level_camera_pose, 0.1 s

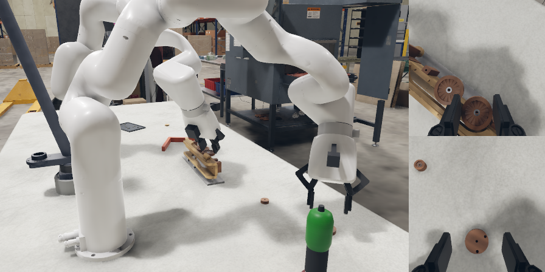R 274 368 693, -17 87 -47, -94 1 35, 65. L 10 343 1048, 27 87 42, 84 1 -54, 41. Camera 1201, 0 29 96, 100 1 0
R568592423483587453406501535065 L502586512527587542584501446041

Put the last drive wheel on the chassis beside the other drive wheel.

L502586512527587542584501446037
